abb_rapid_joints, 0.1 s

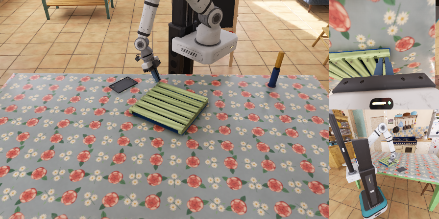R joints 107 42 120 39 38 -155, 24 -408 818, 44 9 -90, -21 98 -1, 6. Torso joints 518. Base. Camera 957 -1316 1672, -54 55 -64, 72 69 0
MoveAbsJ [107.1,42.4,119.5,39.4,38.4,-154.6], vmax, fine, tool0;
g_MoveTo 6.0;
Set_torso [517.5];
Set_base [0.0,0.0,0.0];

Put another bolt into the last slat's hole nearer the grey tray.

MoveAbsJ [107.0,42.8,119.3,39.7,38.2,-154.8], vmax, fine, tool0;
g_MoveTo 0.0;
Set_base [0.1,-0.1,0.0];
